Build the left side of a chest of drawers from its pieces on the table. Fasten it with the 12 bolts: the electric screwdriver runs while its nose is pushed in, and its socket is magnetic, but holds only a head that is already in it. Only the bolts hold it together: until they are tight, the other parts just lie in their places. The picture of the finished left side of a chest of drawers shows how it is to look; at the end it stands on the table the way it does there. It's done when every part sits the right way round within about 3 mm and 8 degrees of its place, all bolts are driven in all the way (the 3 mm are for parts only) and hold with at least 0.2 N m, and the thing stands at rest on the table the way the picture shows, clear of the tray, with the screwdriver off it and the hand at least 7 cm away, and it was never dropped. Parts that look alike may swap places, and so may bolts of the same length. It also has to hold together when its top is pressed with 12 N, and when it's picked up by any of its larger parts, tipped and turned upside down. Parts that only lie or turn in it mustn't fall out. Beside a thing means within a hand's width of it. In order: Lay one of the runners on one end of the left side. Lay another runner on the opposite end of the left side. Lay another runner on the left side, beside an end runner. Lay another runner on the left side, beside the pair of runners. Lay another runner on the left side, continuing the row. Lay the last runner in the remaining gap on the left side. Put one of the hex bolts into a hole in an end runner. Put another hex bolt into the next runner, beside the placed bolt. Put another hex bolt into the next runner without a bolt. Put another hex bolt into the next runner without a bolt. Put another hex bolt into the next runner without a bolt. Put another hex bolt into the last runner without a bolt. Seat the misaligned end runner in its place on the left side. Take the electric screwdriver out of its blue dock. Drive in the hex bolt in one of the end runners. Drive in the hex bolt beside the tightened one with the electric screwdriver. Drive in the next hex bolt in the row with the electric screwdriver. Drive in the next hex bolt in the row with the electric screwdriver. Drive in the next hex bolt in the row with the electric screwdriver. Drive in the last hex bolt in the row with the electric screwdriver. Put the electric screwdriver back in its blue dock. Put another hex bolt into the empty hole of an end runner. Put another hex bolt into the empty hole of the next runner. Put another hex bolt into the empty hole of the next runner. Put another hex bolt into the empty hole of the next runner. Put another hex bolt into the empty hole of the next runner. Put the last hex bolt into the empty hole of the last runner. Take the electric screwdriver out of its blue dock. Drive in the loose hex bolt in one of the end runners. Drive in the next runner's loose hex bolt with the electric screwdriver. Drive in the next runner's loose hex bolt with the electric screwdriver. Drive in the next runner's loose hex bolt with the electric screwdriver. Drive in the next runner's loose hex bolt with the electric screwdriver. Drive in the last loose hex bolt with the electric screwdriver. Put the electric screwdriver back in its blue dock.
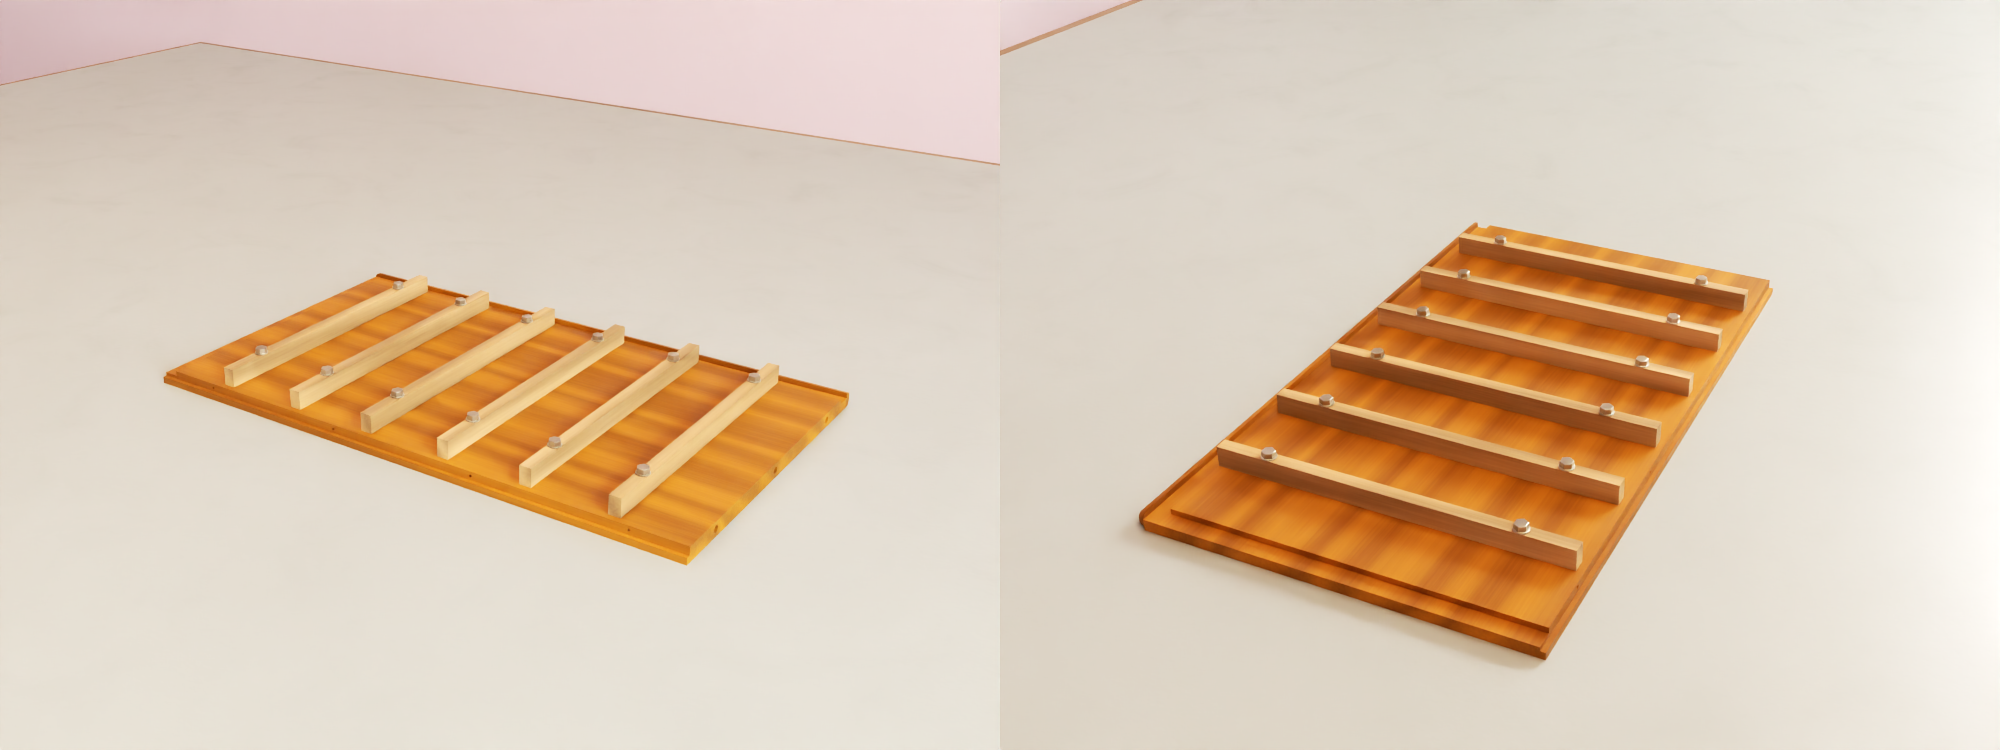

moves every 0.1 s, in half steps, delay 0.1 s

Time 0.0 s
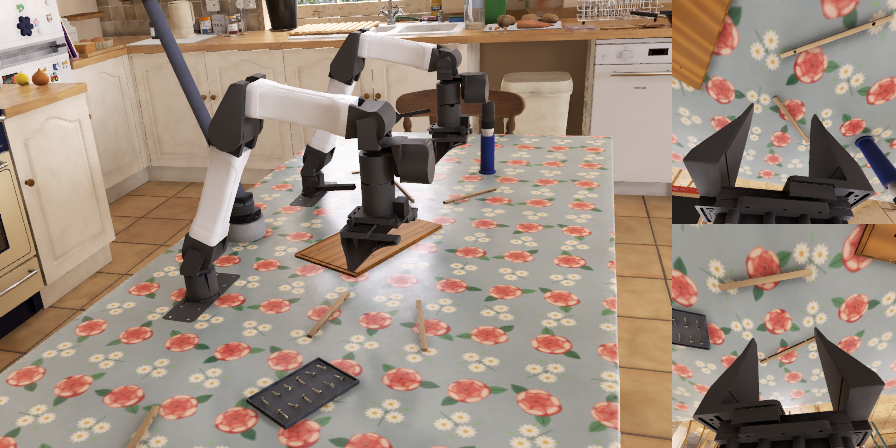C523 R498634523501600501538499593075 L549635660501600496530503595075

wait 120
R500500500500500500460 L500500500500500500460
R501498508499496498460 L501498513499498498460
R503496518500490496460 L502496532501496497460
R505496535501480491500 L500498560500494496481
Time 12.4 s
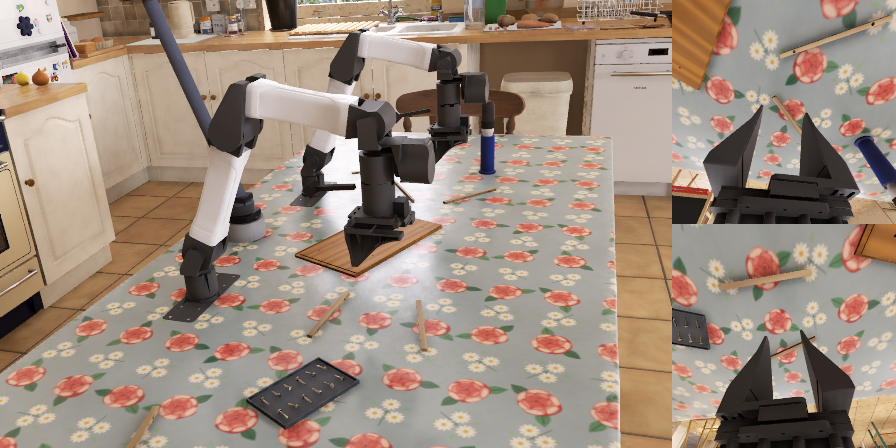C523 R498634524501600501536499593024 L549636662500600497529503596035

R505498552500468489500 L498500587500490496500
R503498563502462488500 L492502606500484496500
R503498568502458488500 L488504612501484497500
R500498571502458488500 L479508616501484497500
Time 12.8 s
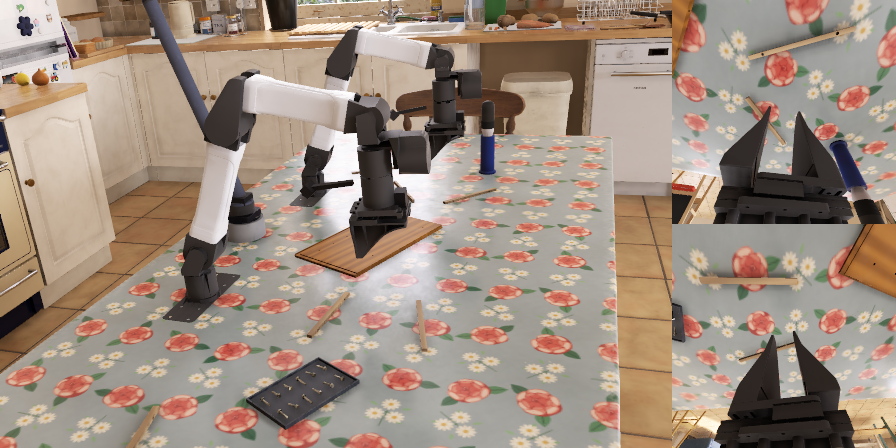C523 R499635534506600502515498599024 L548637679502600497520503598033

R498500572501456487500 L471512617502484499500
R494502571502456488500 L461514614502482499500
R492504572502456488500 L453516609502482499500
R489506571502456488500 L443518602502482499500
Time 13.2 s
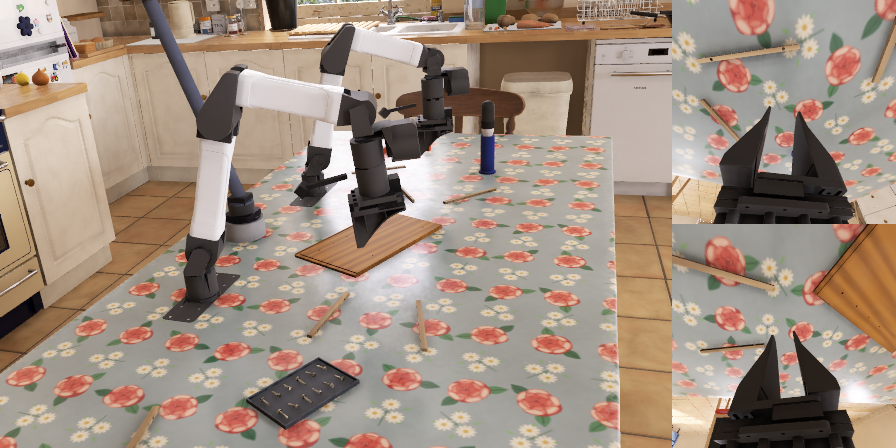C523 R499636547512599504487498599024 L542640701502600498509502600033

R487506570502456488500 L436518594502484499500
R483506567502456488500 L432518589502484499500
R481508568504456488500 L426516585502484499500
R478508565504458488500 L425518577502484499500
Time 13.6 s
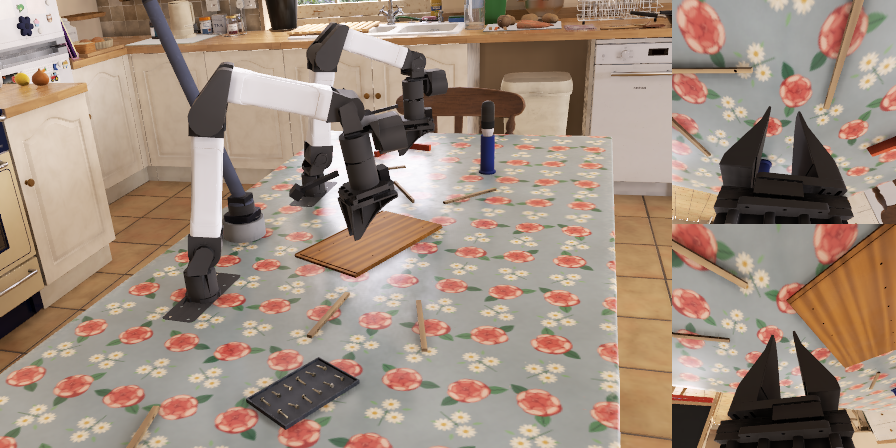C523 R496637560517598508460499592024 L530644718502600498497502600033

R476510559504460488500 L419520568502484499500
R479508549503466490500 L419522556503484501500
R482506537502474493500 L420520547503484501500
R488502524502482495500 L434516535502486499500
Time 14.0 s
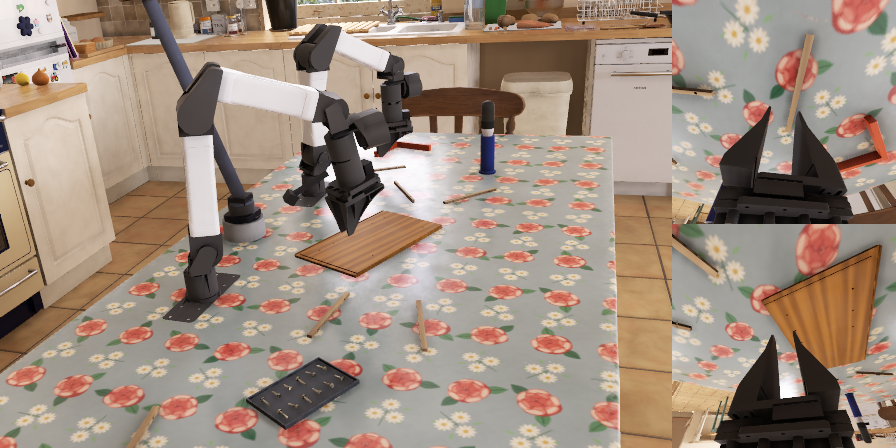C523 R493639569519597513442501581024 L516648729502600499487501599033

L449512522502490499500
R495498509501494497500 L467510513502494499500
L480506508
R498498505
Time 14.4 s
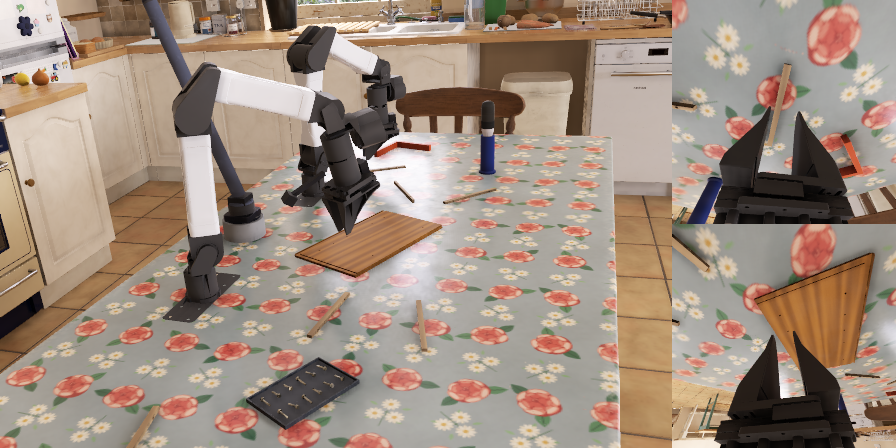C523 R492639570520597514439501579024 L509650732502600500482501598033

hold
hold
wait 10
L497500503502500499495
L510502505
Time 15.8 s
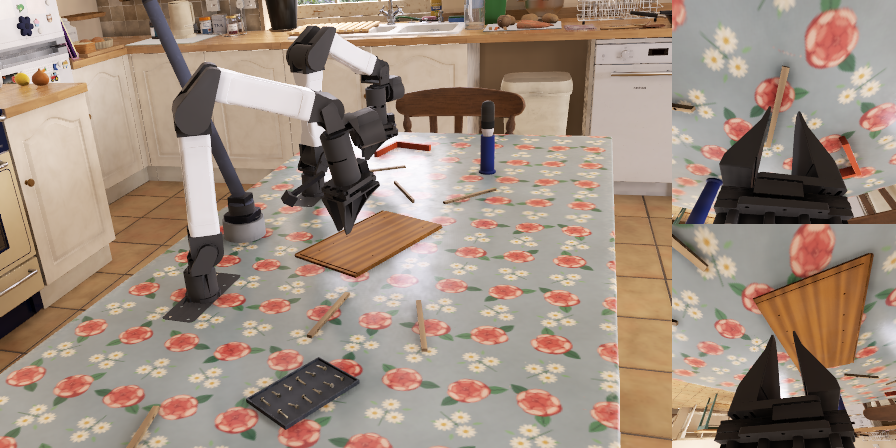C523 R492639570520597514438501579024 L509650732502600500481501598028

L526506507502502499495
L548514507502502499500
L567522506501506497500
L577532504501506497500
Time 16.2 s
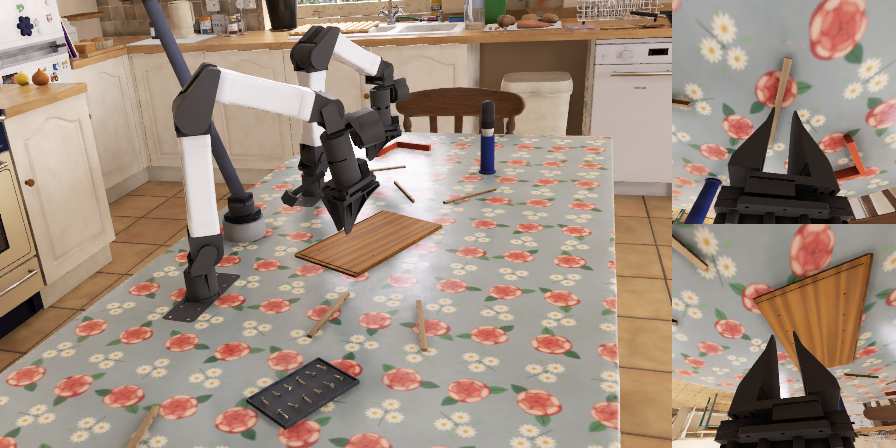C523 R492639570520597514438501579024 L515652732502600499483501598023

L575538500501506497500
L564538498
L549534498499504498500
L529530497
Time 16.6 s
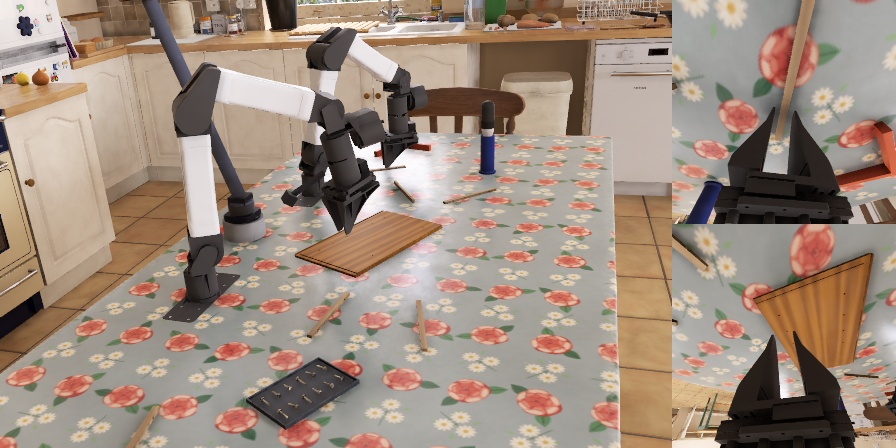C523 R492639570520597514438501579024 L525659732502600499486501599023

L513526495498500501500
L507518495498500501495
L506518493
L506518493496500500495
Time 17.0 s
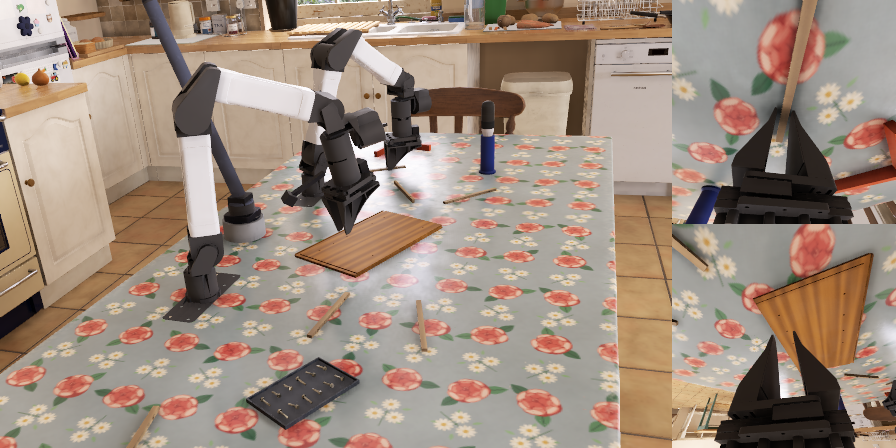C523 R492639570520597514438501579024 L526660732501600500486500599018

hold
L505518491496500500495
hold
L505518491496500500497
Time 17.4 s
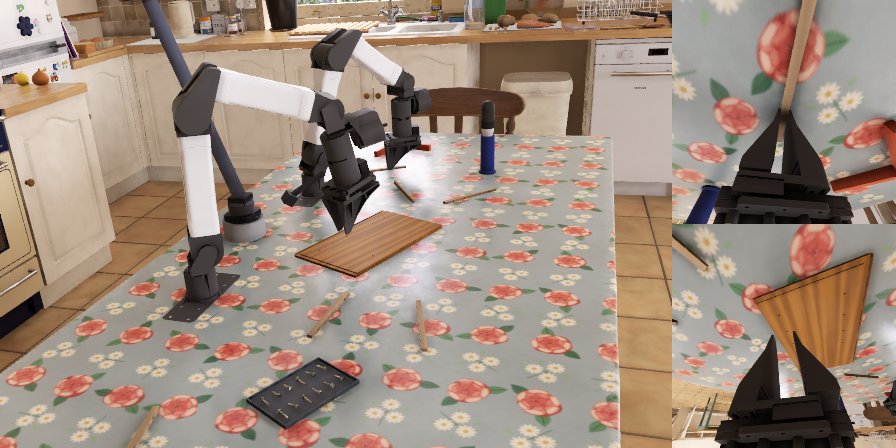C523 R492639570520597514438501579024 L526660732501600500486500599009

hold
hold
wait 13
R499498503501498497506
R501498502499494496500 L507504495497500499500
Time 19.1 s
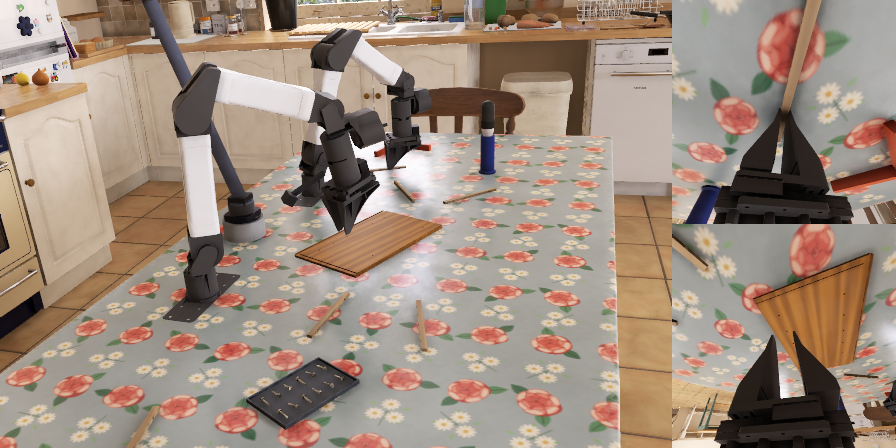C523 R492639570520597514438501579024 L526660732501600500486500599008

R503500503498490494500 L506480500501498497500
R507502506496482491500 L509460494500500496500
R509506512495474487500 L513442484498502494500
R512506515493468483500 L512440461493508492500
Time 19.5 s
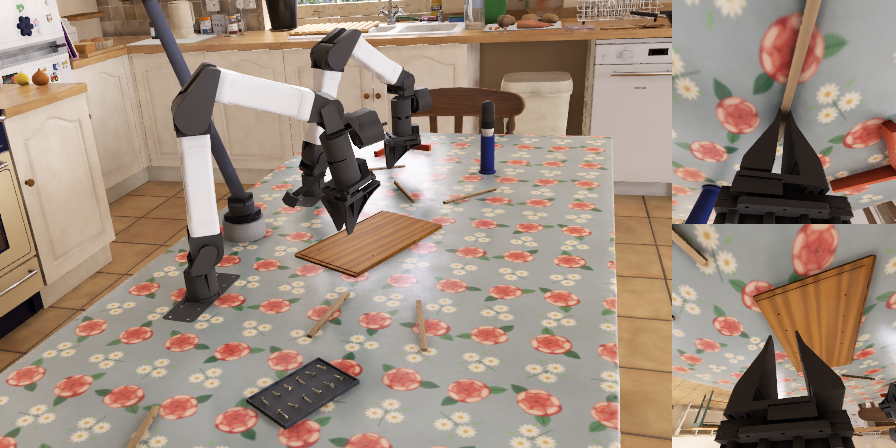C523 R493640571522597514433504574030 L526657732500600499486501599008

R514506518493464481500 L506450433489516494500
R516504519494462479500 L499462406483522494500
R517504521492460480500 L495474388481526495500
R518502523492460480500 L480482379477526496500
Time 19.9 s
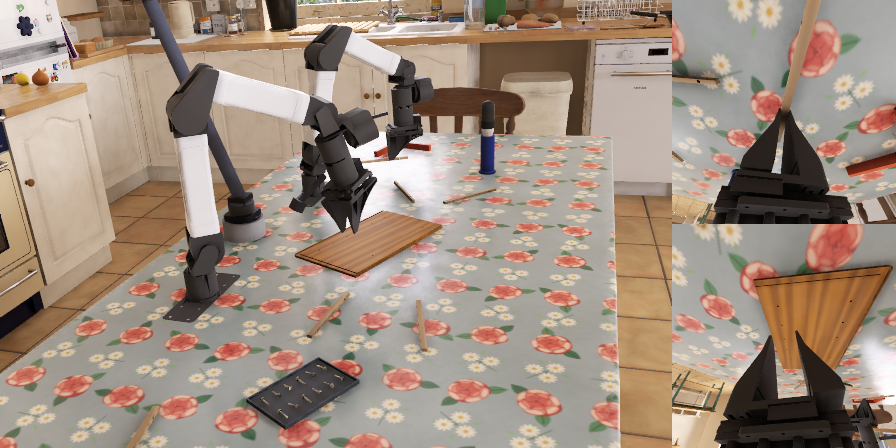C523 R495641575529595515420515557030 L528649719504600492497508600008

R516502524492462480500 L469484377476528499500
R514500525492462480500 L467484384476526499500
R512500525489462478500 L477482393478526500500
R514498529489462478500 L497484400478524500500
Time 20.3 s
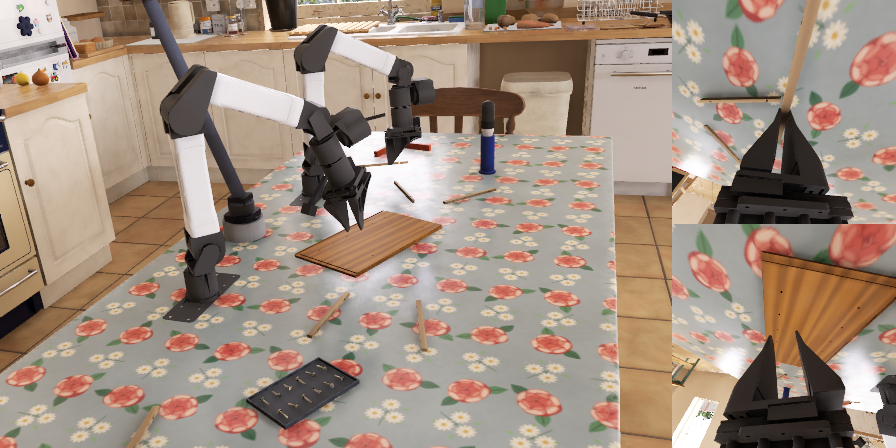C523 R498642579536592518411528536030 L524646698504597477516522596008

R513498527491464478500 L518486405479524502500
R511496528492464480500 L532486408480522504500
R511496528489464478500 L542486406481522505500
R510494531489464478500 L537488404481522505500
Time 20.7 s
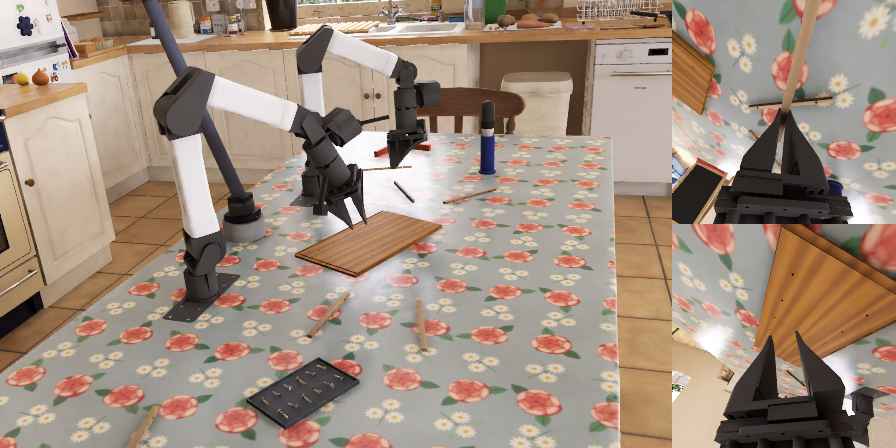C523 R500642584543588521410541513030 L528644680499594465531533589008

R510492531489464478500 L531490398481522505500
R507490529489464478500 L523492390481524507500
R505490530489466478500 L517494386482522509500
R504490531491468478500 L508498385483522511500
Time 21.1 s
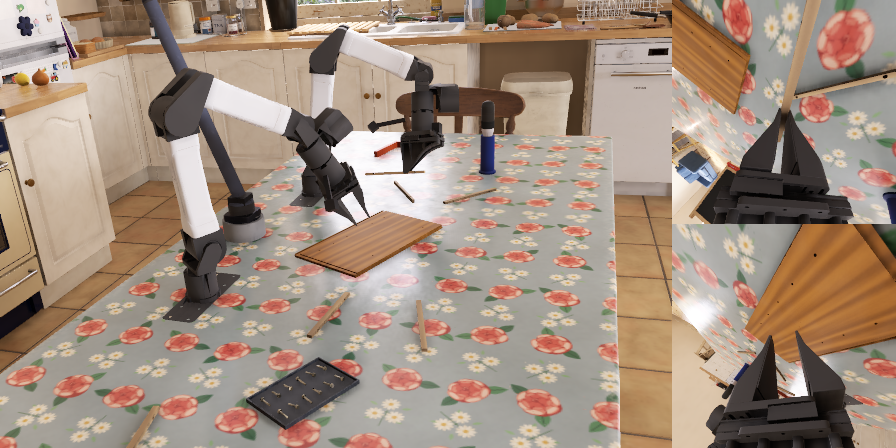C523 R502641590548584525415552489030 L534642662491589456543544579008

R504490533490468476500 L498500385483522511500
R502488533489466477500 L489500384485524512500
R499488537489466477500 L482500384485522512500
R497486536489468477500 L477500382484522513500
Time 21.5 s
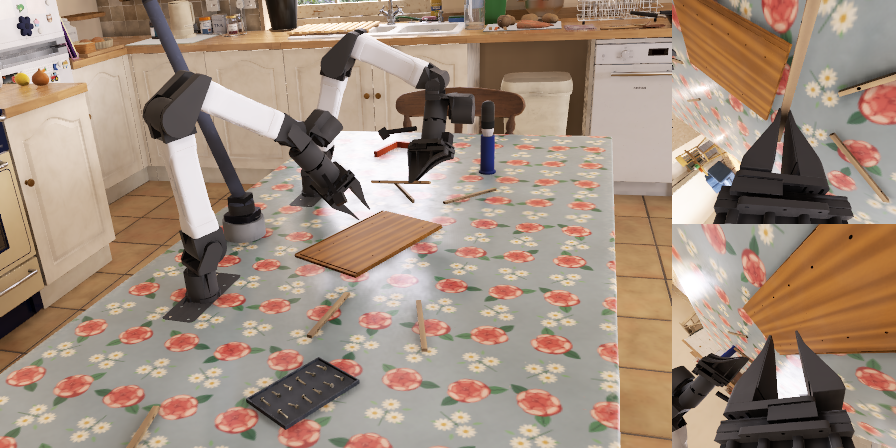C523 R503639596553579530427561469030 L534642641478584450552553567008

R494488535489470477500 L467502384484522515500
R499496530490474480500 L458504383487524516500
R504508526490478487500 L450508384487524516500
R513510521494486490500 L442510390490524517500
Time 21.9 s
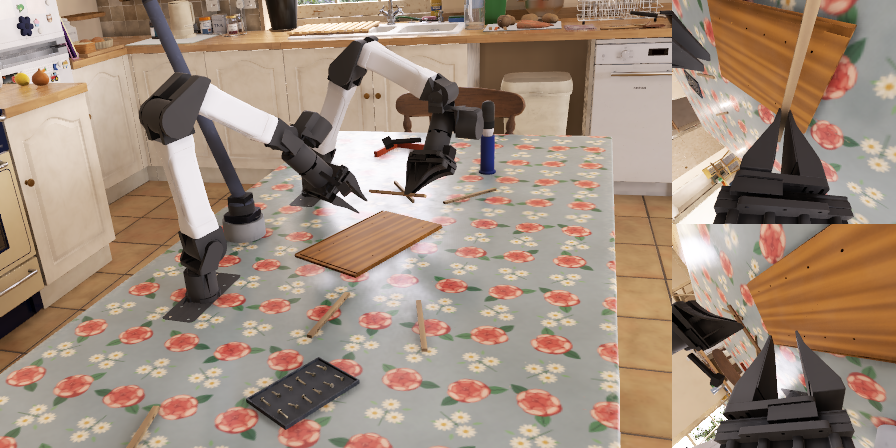C523 R502638602557574535442567453030 L528643620464577448557563553008

R520508518498492494500 L436510398490522517500
R516508513501496497500 L444506417491518514500
R510506509 L455504436494512511500
L472502457497508508500
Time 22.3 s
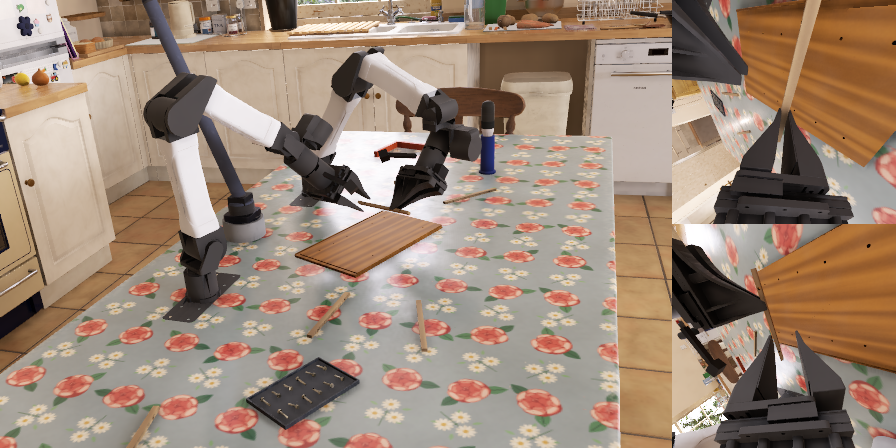C523 R504639605558573537447568449030 L517644604450570449557571541008

L485504474
L492502484
hold
L494502491
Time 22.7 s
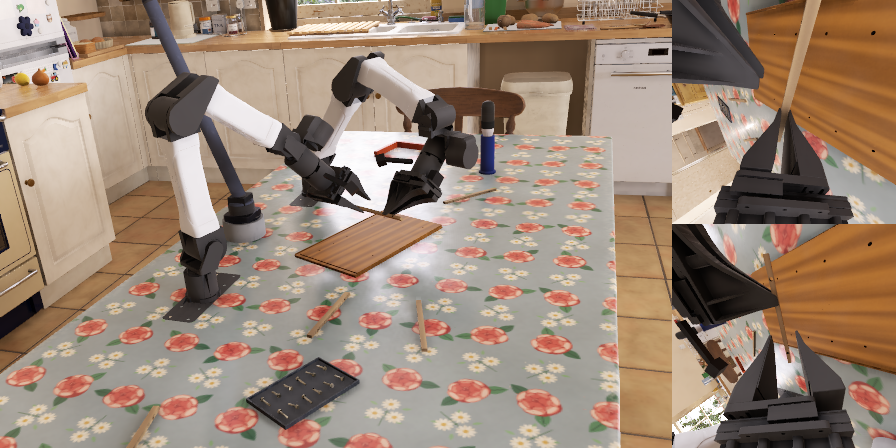C523 R504639605558573537447568449030 L515644601448569450557572540008

hold
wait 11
R509498505501500497495
R514502507
R521508509504500499497
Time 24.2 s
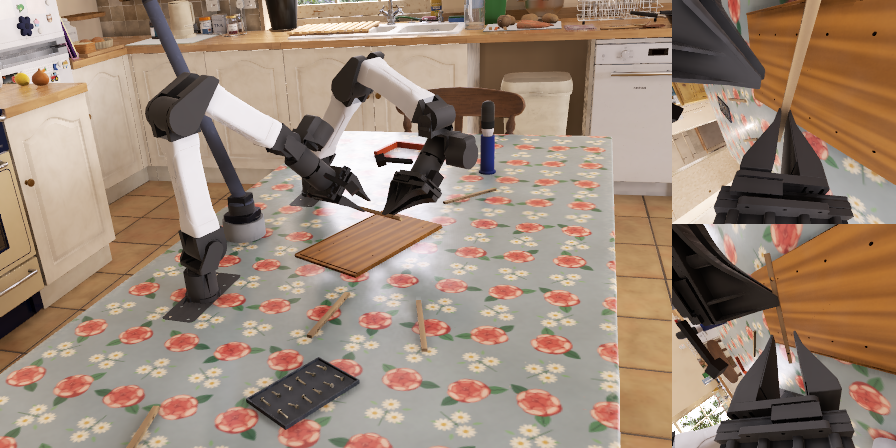C523 R505640605558573537447568449025 L515644601448569450557572540008

R526514511506500498500
R530514512506500498500
R530514512506500498500
R528512511
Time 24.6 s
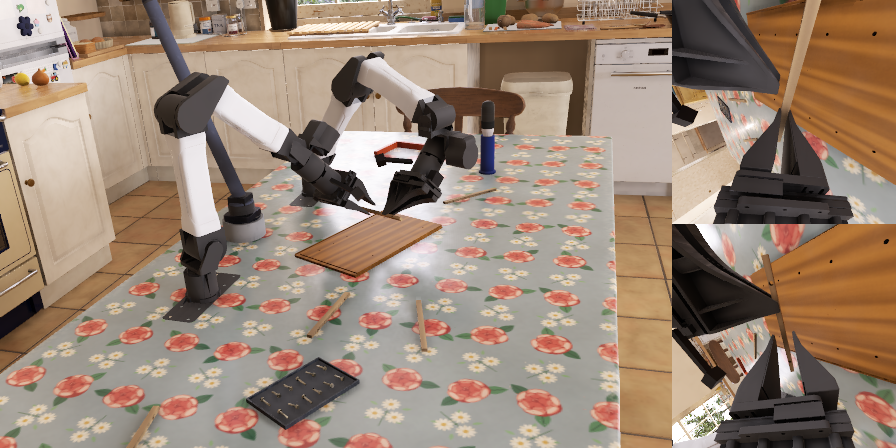C523 R508643607558572539447569451022 L515644601448569450557572540008

R523508508
R516502509
hold
R511496506
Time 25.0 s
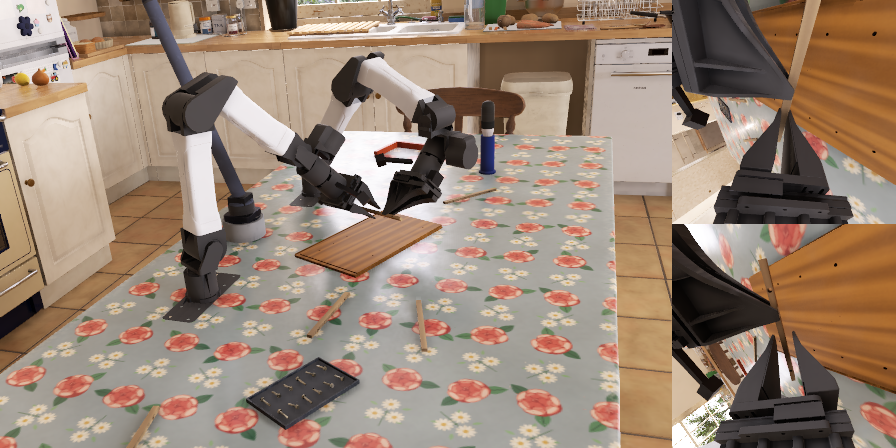C523 R510645607558572539446569452022 L515644601448569450557572540008

R510496505501498497495
hold
R508496503501498497495
R508498503502500499495
